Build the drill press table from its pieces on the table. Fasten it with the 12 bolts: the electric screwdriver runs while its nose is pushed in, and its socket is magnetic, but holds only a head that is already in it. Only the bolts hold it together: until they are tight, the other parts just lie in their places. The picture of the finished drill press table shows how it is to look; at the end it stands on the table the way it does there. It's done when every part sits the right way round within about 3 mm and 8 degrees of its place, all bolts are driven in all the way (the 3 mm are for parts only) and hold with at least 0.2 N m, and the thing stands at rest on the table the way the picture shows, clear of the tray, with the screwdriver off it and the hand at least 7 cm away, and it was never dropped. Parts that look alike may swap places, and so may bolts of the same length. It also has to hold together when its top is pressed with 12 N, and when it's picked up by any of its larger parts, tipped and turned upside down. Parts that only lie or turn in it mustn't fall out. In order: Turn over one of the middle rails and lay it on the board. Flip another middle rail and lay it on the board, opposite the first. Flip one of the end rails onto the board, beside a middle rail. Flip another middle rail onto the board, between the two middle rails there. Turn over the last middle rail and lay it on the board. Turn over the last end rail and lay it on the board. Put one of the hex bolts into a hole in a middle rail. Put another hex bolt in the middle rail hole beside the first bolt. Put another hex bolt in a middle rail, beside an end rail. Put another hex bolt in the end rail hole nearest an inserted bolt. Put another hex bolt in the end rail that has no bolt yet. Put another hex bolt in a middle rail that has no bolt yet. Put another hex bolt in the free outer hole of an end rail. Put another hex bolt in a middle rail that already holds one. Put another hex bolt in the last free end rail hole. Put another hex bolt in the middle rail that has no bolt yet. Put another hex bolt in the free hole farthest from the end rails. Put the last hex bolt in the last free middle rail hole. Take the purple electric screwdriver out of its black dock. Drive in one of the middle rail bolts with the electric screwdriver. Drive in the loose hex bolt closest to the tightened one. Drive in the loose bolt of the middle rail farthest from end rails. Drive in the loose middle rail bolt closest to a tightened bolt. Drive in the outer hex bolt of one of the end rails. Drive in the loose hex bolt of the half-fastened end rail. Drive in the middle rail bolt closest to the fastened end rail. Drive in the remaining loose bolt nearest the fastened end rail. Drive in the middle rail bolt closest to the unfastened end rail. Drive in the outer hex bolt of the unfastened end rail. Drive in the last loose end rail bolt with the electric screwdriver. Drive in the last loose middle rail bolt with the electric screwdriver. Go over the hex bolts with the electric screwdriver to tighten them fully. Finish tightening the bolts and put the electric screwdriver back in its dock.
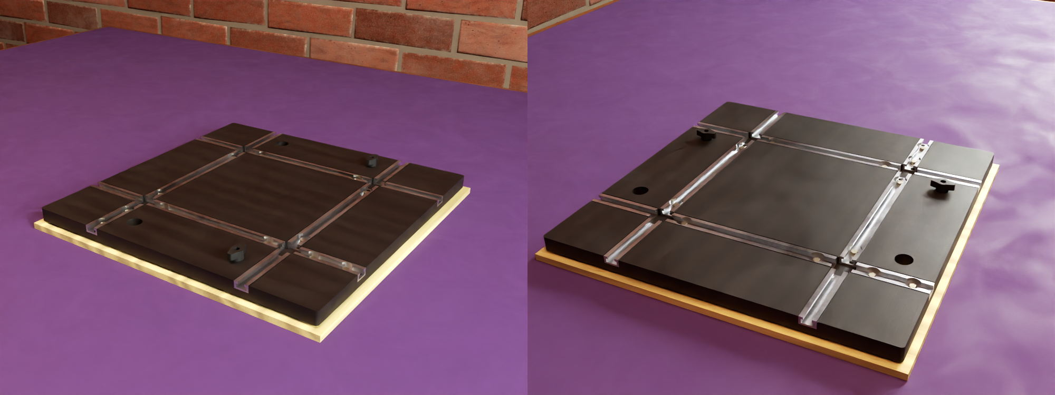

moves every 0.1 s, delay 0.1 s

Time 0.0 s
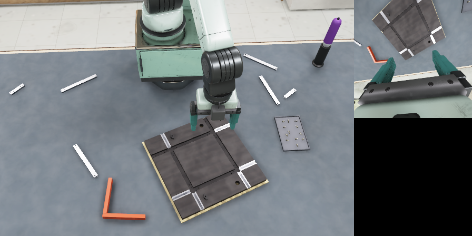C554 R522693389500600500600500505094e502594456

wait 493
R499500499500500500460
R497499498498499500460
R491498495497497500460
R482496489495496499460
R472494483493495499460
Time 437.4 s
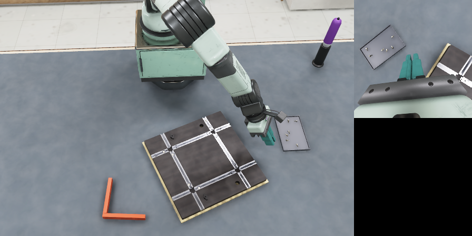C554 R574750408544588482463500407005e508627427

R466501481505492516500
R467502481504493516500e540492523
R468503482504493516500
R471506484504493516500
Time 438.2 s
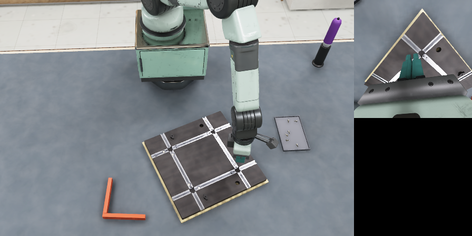C554 R550754395503600499483500402005e535628439

R499510499
R501506500
hold
hold
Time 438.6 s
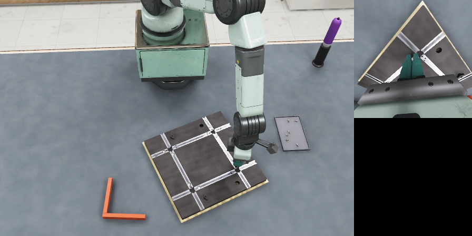C554 R549757395500600500484500401005e536631439

hold
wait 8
R500501499
R500502499
R500502500
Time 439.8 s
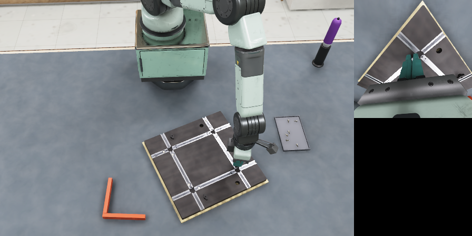C554 R549758395500600500484500401005e536631439

R501503500
R501503500
R500502500
R500501500
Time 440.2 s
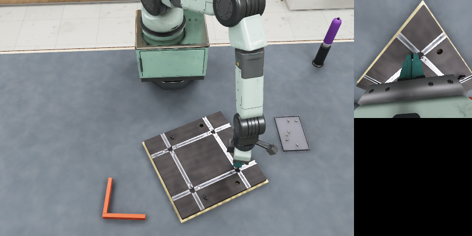C554 R549759395500600500484500401005e536632438

R500502500
hold
R500502500
hold
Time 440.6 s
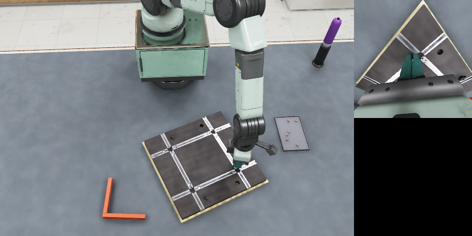C554 R549759395500600500484500401005e537632438

R501501500
hold
hold
hold
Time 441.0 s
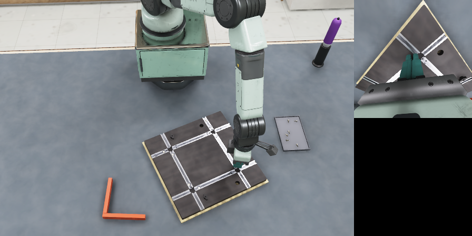C554 R549760395500600500484500401005e537633438

hold
hold
hold
R500500500500500500517
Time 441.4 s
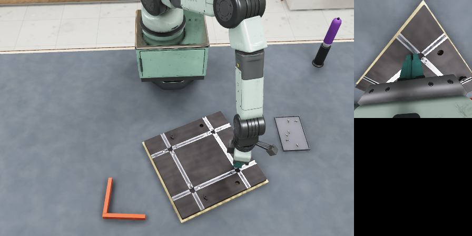C554 R549760395500600500484500401005e537633438

hold
hold
hold
hold
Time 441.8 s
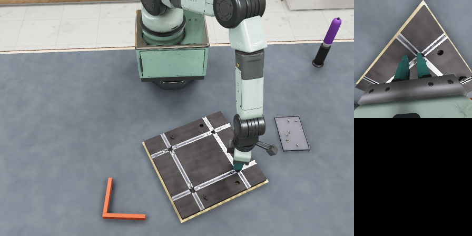C554 R549760395500600500484500401022e537633438

hold
hold
hold
hold
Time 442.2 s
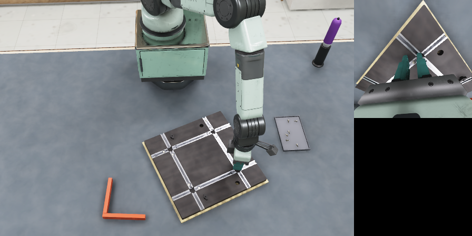C554 R549760395500600500484500401022e537633438

hold
hold
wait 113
R500498500500500500503
R500495500500499500500
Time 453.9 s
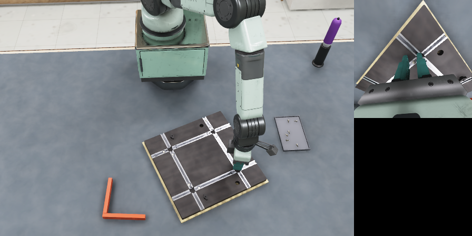C554 R549760395500600500484500401022e537633438

R501492501500497500500
R503492503500493499495
R506493505500488499500
R509494508500484499500
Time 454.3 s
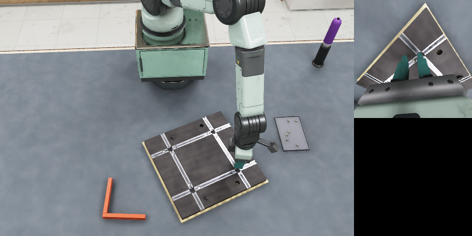C554 R550756396501600500492500400024e536629439

R513495510500482499500
R515496512500482499500
R516497514500482499500
R517498515501481499500
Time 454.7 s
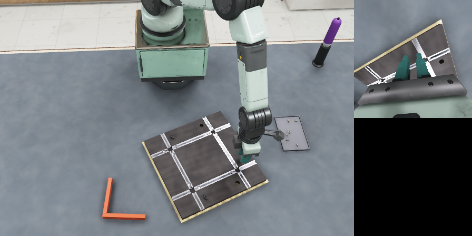C554 R555755399502600500515500401020e536628440

R517499513501482499500
R519498513500482498500
R519498514500482498500
R518499515501482499500
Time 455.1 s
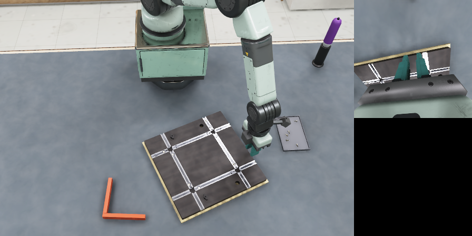C554 R564754407504600502546500411020e537626443

R519500515501482499500
R520500515501482499500
R520500516501482499500
R521500517501481499500
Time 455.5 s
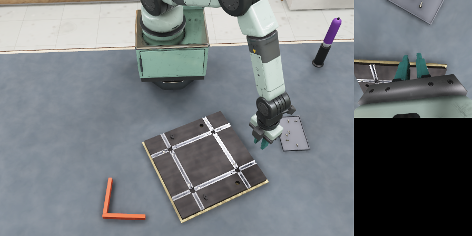C554 R571754412505600504566500425020e539627444

R521500516501481499500
R520501515501482499500
R519501515501482500500
R518501516501482500500e505505501
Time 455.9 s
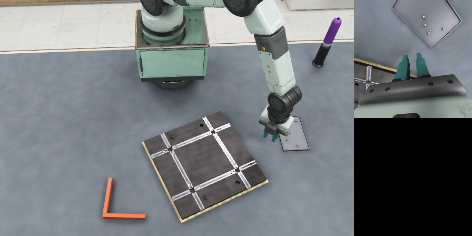C554 R581754420504600507586500449020e543629446

R518500515501482499500
R517501514502482499500
R517502513502482500500
R516502513501482500500
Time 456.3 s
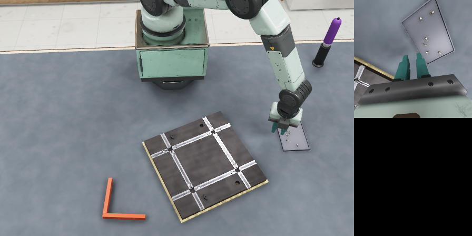C554 R589754427503599510597500475020e546632447

R515502512501482499500
R514503511501482500500
R512504509501482500500
R512505508501483500500
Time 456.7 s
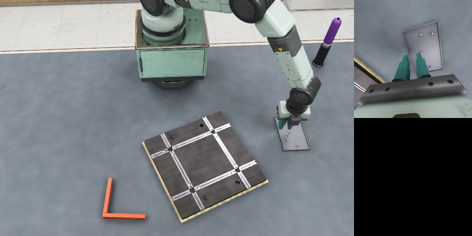C554 R596755432499599512600500503020e549635447

R510506506501485500500
R507506504501487500500
R502507501501491500500
R500509500
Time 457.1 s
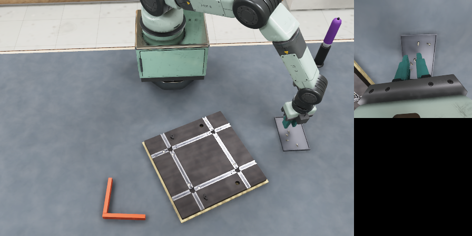C554 R599758434496599513597500525020e551640447

R500507500
R499504500500500500500
hold
hold
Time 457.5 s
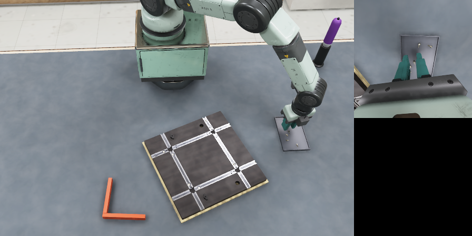C554 R599760434496599514596500527020e551641447

hold
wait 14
R500500500500500500489
R501501500
R501503500500501500500
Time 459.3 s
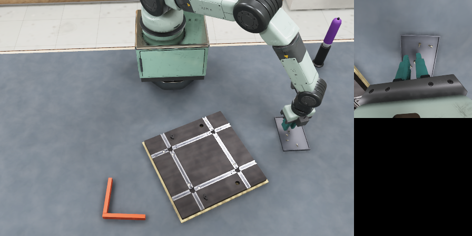C554 R599760434496599514596500527010e551641447

R500504500
R500505499500501500500
R500505499
R500504500
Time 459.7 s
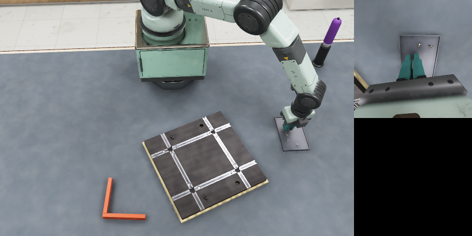C554 R599763434496599514597500525008e551643446

R500503501
R500503501
hold
R501501500
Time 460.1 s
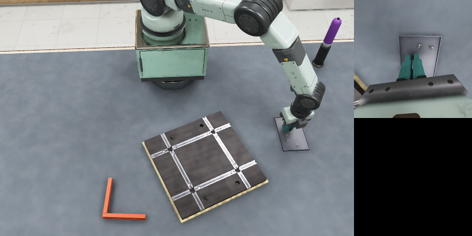C554 R599764434496599514597500525008e552644446

hold
R500500500
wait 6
R500500500500500500503
R500500500500500500503
R500500500500500500503
